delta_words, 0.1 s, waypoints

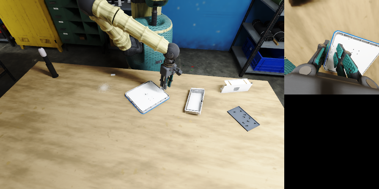R 145 669 712, -2 100 -2, -80 -3 -60, 24. Base. Camera 750, 0 73 68, 100 1 0

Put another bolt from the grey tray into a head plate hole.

R right 15 near 10 tipnear 2 ccw 1 open 3 B500500501
